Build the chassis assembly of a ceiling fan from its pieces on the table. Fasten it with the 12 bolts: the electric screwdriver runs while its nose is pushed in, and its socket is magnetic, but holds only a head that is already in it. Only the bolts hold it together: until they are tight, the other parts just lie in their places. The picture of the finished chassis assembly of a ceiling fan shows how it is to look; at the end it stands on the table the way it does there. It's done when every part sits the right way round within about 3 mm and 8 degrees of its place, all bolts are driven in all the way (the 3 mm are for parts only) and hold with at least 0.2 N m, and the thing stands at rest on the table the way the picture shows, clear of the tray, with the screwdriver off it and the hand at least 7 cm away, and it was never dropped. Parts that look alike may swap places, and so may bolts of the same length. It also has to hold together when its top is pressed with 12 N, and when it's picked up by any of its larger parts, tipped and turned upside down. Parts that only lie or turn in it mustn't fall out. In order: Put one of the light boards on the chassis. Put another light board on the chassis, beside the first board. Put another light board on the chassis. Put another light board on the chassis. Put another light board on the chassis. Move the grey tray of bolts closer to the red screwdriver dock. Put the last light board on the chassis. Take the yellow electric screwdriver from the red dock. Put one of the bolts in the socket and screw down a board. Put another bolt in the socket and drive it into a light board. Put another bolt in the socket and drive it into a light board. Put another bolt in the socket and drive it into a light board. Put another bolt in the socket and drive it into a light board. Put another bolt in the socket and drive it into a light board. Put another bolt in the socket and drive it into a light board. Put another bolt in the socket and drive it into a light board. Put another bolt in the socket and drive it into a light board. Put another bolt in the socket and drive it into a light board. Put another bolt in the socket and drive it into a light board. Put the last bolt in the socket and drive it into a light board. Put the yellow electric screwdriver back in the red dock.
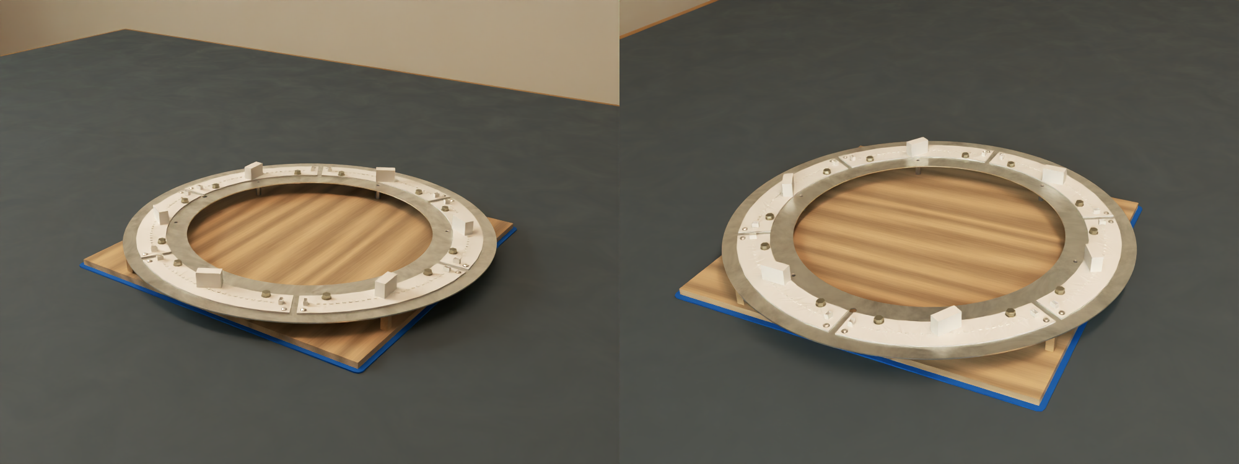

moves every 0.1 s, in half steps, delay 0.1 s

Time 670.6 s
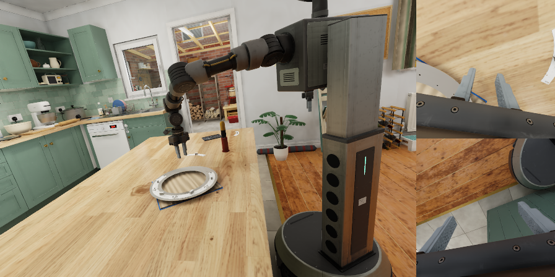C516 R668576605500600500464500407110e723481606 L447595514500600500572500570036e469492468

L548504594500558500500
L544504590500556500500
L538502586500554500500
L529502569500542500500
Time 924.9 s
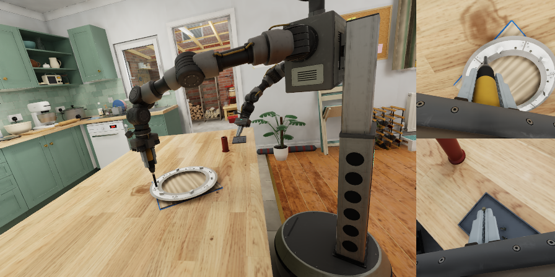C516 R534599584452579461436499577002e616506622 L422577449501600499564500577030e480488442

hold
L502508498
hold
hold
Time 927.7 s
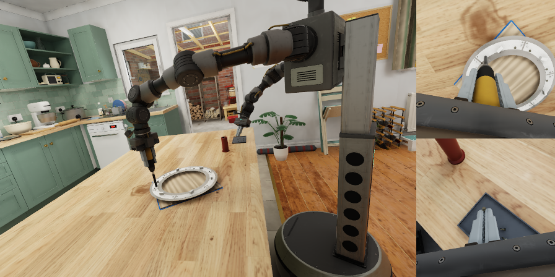C516 R533599584453579461436499577002e616506622 L422576450501600500564499577030e480486441

L534466551504500496500
L543478574506500492500
L546490588506500490500
L550494598506500490500e499488520
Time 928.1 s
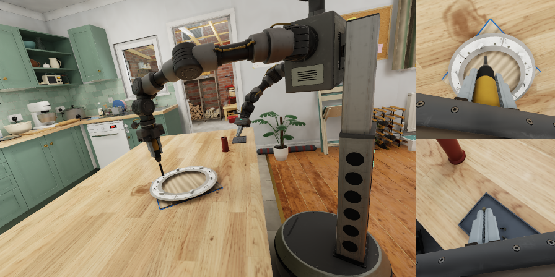C516 R534599584452579461436499577002e616506622 L429570462505600503564494576030e480480438

Re500500498 L552494598508500490500
L550494592508500492500
L548494592508500492500
L552500588506500490500
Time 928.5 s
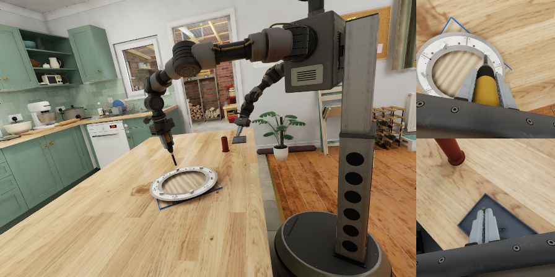C516 R534599584452579461436499577002e616506622 L440569483511599508564486576030e480478444

L554496592508500490500
L552496588506500492500
L549494584506500492500
L550496588508500490500
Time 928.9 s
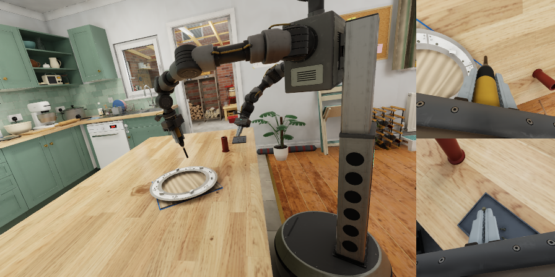C516 R534599584452579461436499577002e616506622 L451569503518598513563479575030e480479451

L556500590508500490500
L558502588508500490500
L558500586508500490500
L560496589510500490500
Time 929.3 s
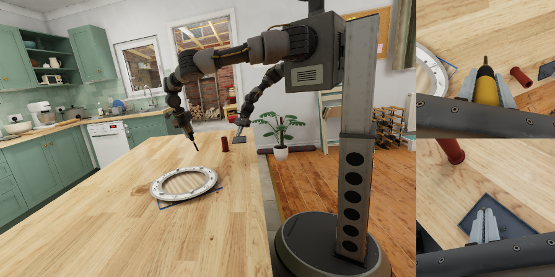C516 R534599584452579461436499577002e616506622 L463569522525595519560470574030e482482461

L560496589510500490500
L560496587508500488500
L559494584508500488500
L563496581508500490500
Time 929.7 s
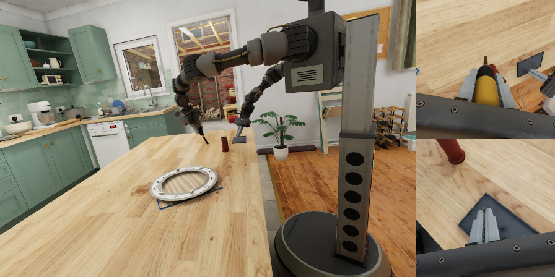C516 R534599584452579461436499577002e616506622 L477568544533591526557459571030e486486475

L569498575508500490500
L577496569508500490500
L583496564508500492500
L588496558508500492500
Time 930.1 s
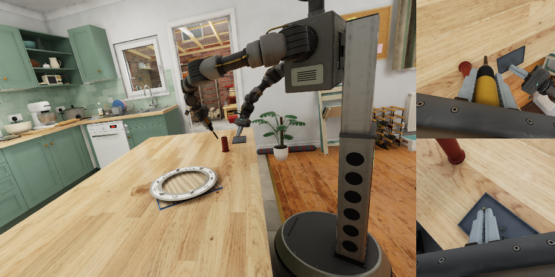C516 R534599584452579461436499577002e616506622 L491568558538587530555452569030e489489481

L590498550508500490500
L586500542506500492500
L577502533506500492500
L561506529
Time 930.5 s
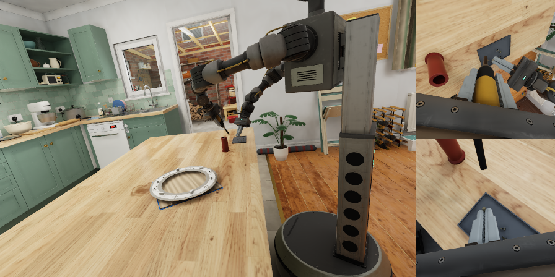C516 R534599584452579461436499577002e616506622 L510569568543583535552446566030e491495484

L543512520502500496500
L525512513502500498500
L514512507
hold
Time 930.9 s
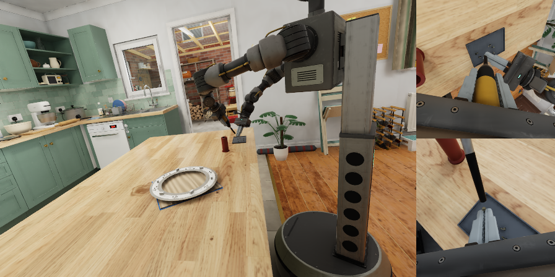C516 R534599584452579461436499577002e616506622 L519572572545582536550443565030e494500487

hold
hold
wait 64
L500500498
L500502498502500498500
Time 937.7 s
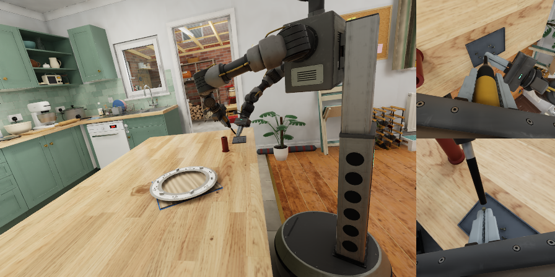C516 R534599584452579461436499577002e616506622 L519572572545582536550443565030e494500487

L498506496506500494500
L496510492508500492500
R500498500 L496512492508500490500
L496512492508500490500
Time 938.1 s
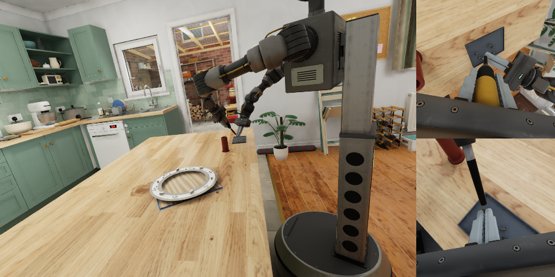C516 R534599584452579461436499577002e616506622 L518573572548579539549440563030e493502485

L496512494508500490500
L498512494508500490500
L500508498506498492500
L500508498504498496500
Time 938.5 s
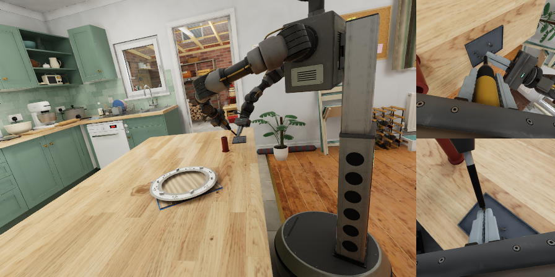C516 R534599584452579461436499577002e617506622 L518576570553573544544432559030e493507481

L502504500504500498500
hold
L504502500
L506506502
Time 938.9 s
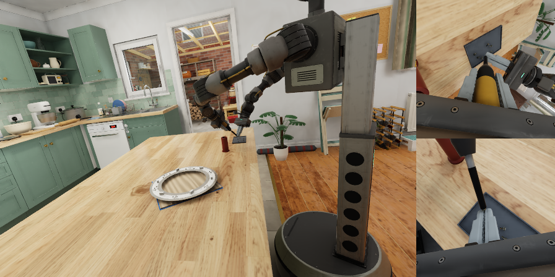C516 R534599584453579461436499577002e617506622 L518578570554570546542430557030e493509480

L506508502
L506508502
L506508502
R496494496498500502500 L508506504
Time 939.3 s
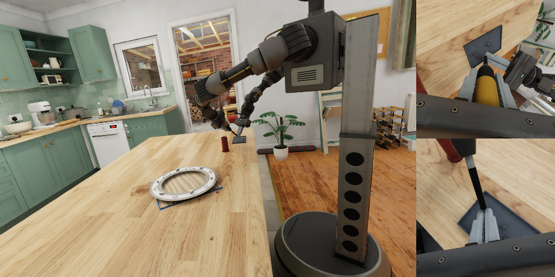C516 R534600584453580462436499577002e616506622 L518578571555570546542429557030e493509480

hold
L506504502
hold
hold
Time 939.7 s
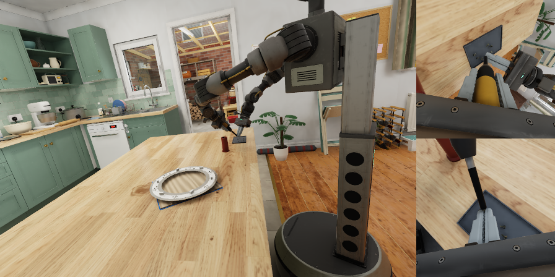C516 R535600584453580462436500577002e616506622 L519579571555570546542430558030e494510481

L504502500
L502500498
hold
hold
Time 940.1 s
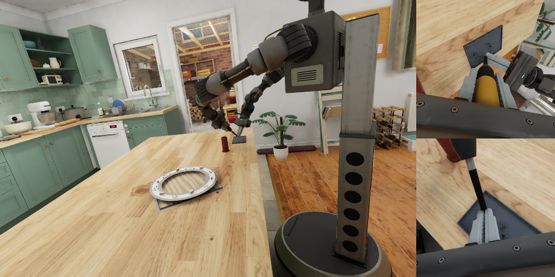C516 R534600584453580462436500577002e616506622 L519579571554570546542430557030e493510480

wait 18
L502502500
L500500500
R496494496498500502515 L500498500
R496496496498500502511 L500498500
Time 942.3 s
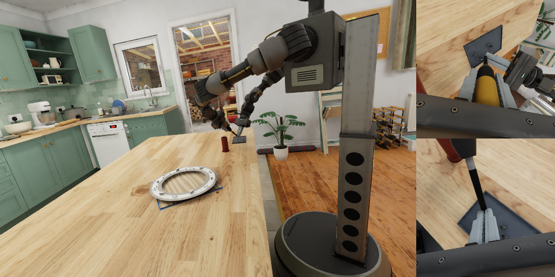C516 R534600584453579462436500577002e616506622 L518579571555570546542430557030e493509480

R498496498
hold
hold
hold
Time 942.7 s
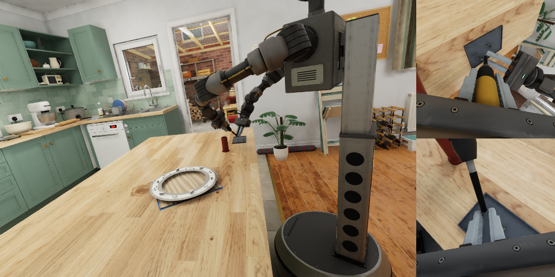C516 R534599584452579461436500577013e617506622 L518579571554570546542430558030e493509480

R500500498502498500500 L498496498
R502502498508494496500 L496492496
R502506498516490493500 L486488491498500500500
R500510498526482489500 L469486479498500502500
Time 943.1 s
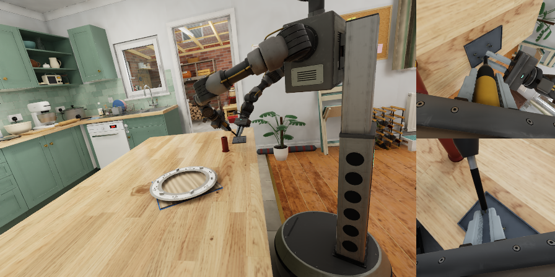C516 R534600584455581463434498575013e615506622 L518578570554570546542430558030e493509480

R500512498535474483500 L447486468496500506500
R500512496539470480500 L426488459494500508500
R502510496539468478500 L412490452492500508500
R504510498537466476500 L410492446492500510500
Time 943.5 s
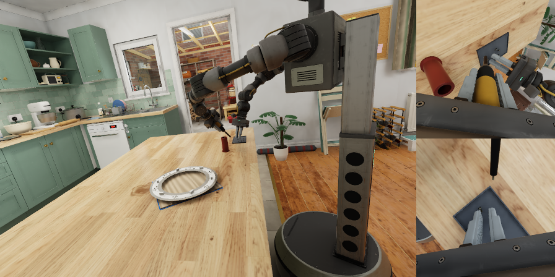C516 R534602583472593478420490559013e603499615 L505576563551575543545434561030e490504477

R504508500535468473500 L414492442492500512500
R504508498533468473500e431496423 L419492435492500512500
R502508496529470475500 L423492427492500512500
R504506496519478481500e460512444 L433494419490500512500
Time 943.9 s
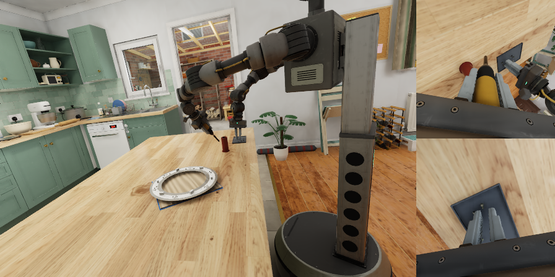C516 R535604583493600498406494535013e586495601 L486574550545581538550442564030e487496474

R502502500513486487496 L440496411488500511500
Re491510484 L442494410489500514500
R502498500 L444494406489500514500
L444496406487500513500
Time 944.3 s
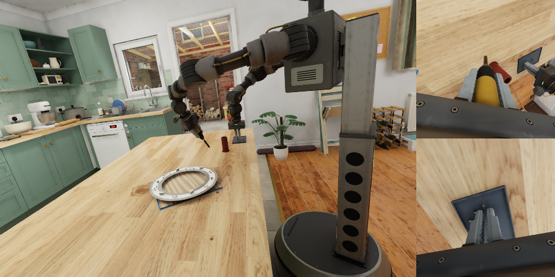C516 R535605583501600505404500526007e581497593 L471573527536589530556454569030e482489460

L442496408487500513500
L444494408489500514500
L446494406490500512500
L448494408490500510500
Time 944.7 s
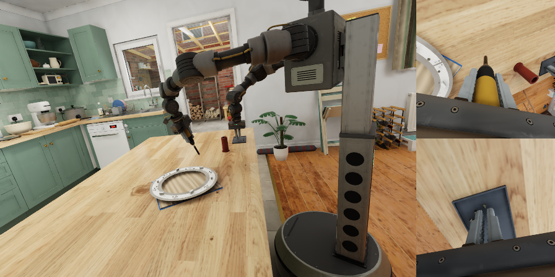C516 R535605583501600505404500527007e581497593 L460573509528593523559465572030e481486452

L450494410490500510500
L452492406492500512500
L452490402492500512500
L456492402492500510500
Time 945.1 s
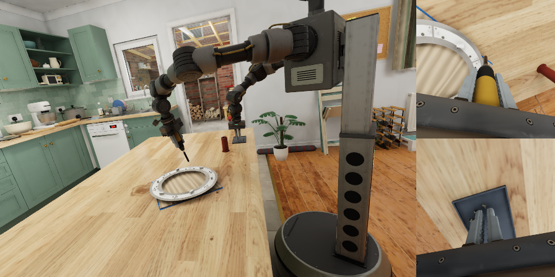C516 R535605583501600505404500527007e581497593 L449572489520597516562475575030e480482442

L456490404492500512500
L458488408490500512500
L460486410490500512500
L460488408490500512500
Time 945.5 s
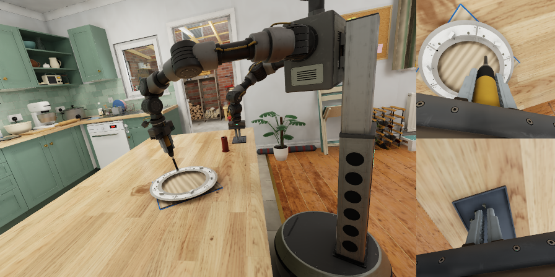C516 R535605582501600505404500527007e581497593 L439570468512599510563485576030e480479433

L460494404490500510500
L458496406492500510500
L460502412492500512500
L469510433494500510500
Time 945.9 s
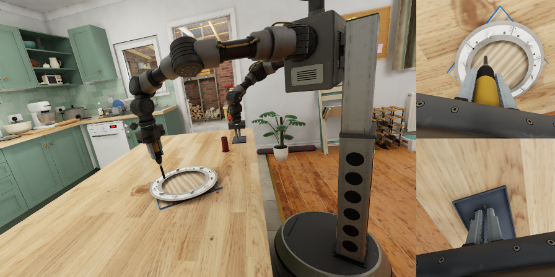C516 R535605582501600505404500527007e581497593 L429569445503600502564496577030e481478425

L480516455496500506500
L491518480
L498514496
L502506502
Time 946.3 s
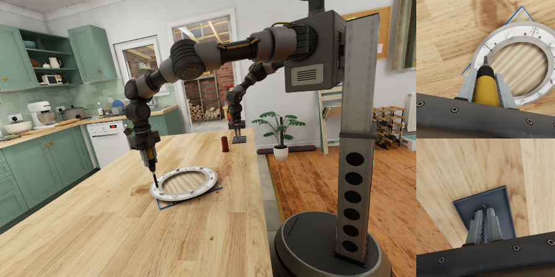C516 R535605582501600505404500527007e581497593 L426573439501600500564499577030e481481424

hold
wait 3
L500498500
hold
hold
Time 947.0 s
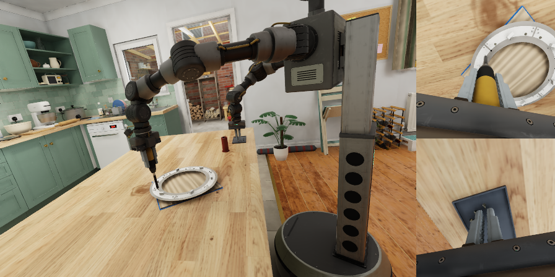C516 R535605583501600505404500527007e581497593 L426574439501600500564499577030e481481425

hold
hold
hold
hold
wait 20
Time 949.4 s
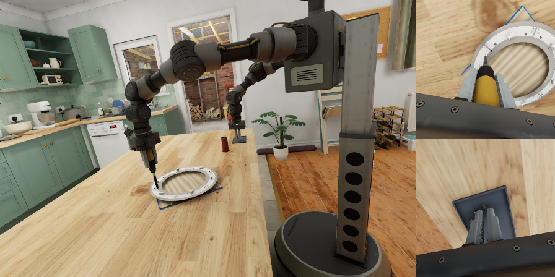C516 R535605583501600505404500527007e581497593 L426574439501600500564499577030e481481425

hold
R500502502
R500506502500498500500 L500500500498500500500
R502510502 L500504500
R500514500500498500500 L500504500
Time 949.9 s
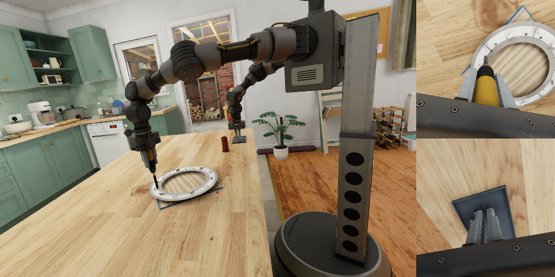C516 R535605583501600505403500526007e581497592 L426574439501600500564500577030e481481425

R498514500500498500500 L500502500
R498508500 L500500502
L502500502
R502502500
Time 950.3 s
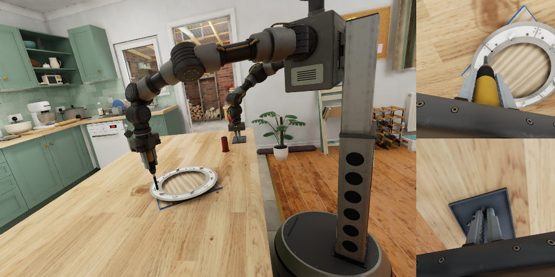C516 R535608583501600505403500525007e580499591 L426575439501600499564500577030e481482426

R502502500500500500503 L502498500
R502502500500500500503
R502502500500500500503
R502502500500502500497 L500498500
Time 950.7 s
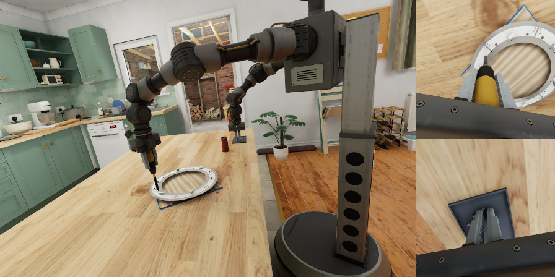C516 R535608583501600505403500525010e580499591 L426575439501600499564500577030e481482426

hold
R502502500500504500500
R502502498500506500500 L502500500
hold
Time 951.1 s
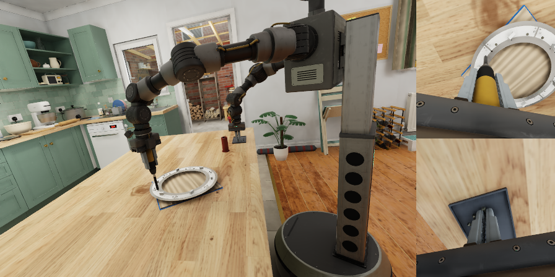C516 R535608583501600505404500527004e580500591 L426575439501600500564500577030e481482426

R502500500500502500500
hold
R500500500 L500500500500500500500
R500500500500500500495
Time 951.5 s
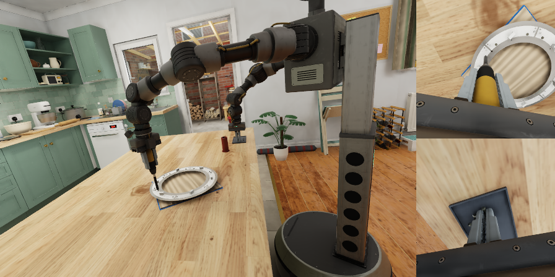C516 R535608583501600505404500529004e580500591 L426575439501600500564500577030e481482426

hold
hold
hold
hold
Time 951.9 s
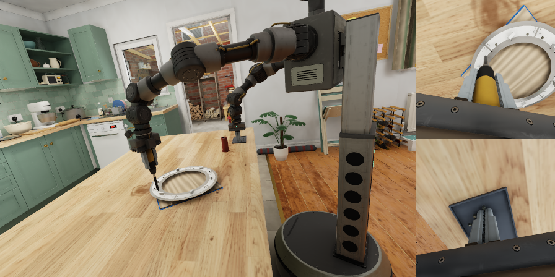C516 R535608583501600505404500529002e580500591 L426575439501600500564500577030e481482426

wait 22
R500496500 L500496500
R502490500498502500500 L500494500
R500482502496506506500 L500496502
R500478504492512512500 L500500502
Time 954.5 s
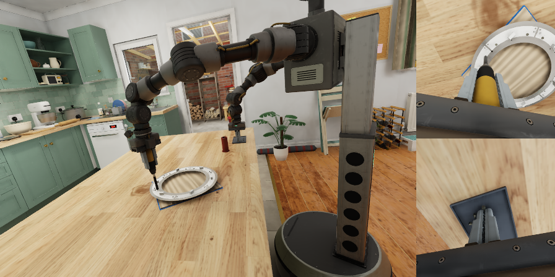C516 R535607583501600504405500530002e581499592 L426575439501600500564500577030e481482425

R500482504483518517500 L500500504
R498488502475526523500
R498492502469530525500
R498492502465532527500 L500498498
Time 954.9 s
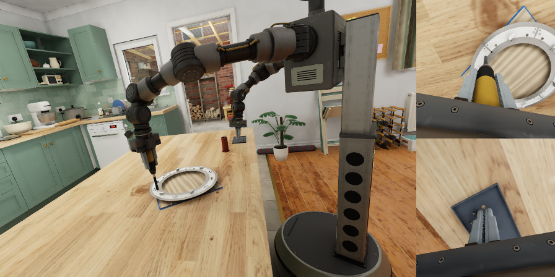C516 R534603583484598489413491548002e593499607 L426575440501600499564500577030e481483426

R498490502463532526500
R500490502463530524500 L502498496
R500488502463528520500 L504498496
R498488502463526518500 L504498498
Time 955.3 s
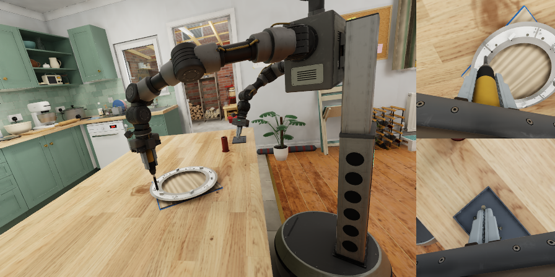C516 R534601584466590472426492567002e606504617 L426575439501600500564500577030e481483426

R498490502469520515500
R500494502480514511500 L504498502
R500496502490506506500
L502496502
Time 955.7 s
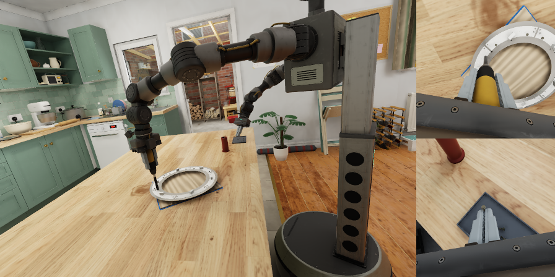C516 R534599584453579461436500577002e618510621 L426575439500600500564500577030e481482425

L500498502
hold
hold
R502500500 L502500500
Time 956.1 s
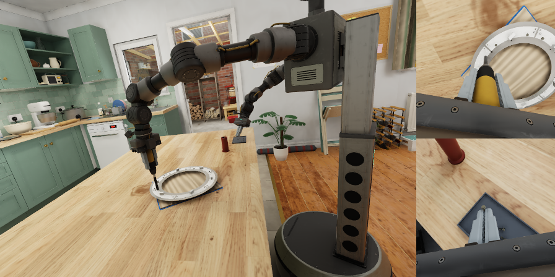C516 R533599584453579461436500577002e619511622 L426575440501600499564500577030e481482426

hold
hold
hold
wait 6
L500500500
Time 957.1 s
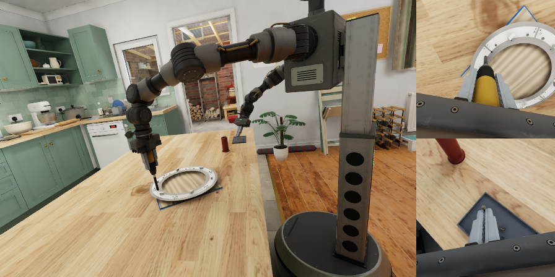C516 R534599584453579461436500577002e619511622 L426576439500600500564500577030e481483426

L500504500
L500506500
L502508500
L502510498
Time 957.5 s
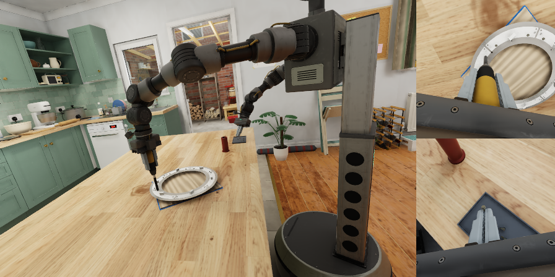C516 R534599584453579461436500577002e619511622 L426576440500600499564500577030e481483426

hold
hold
L502508500
hold
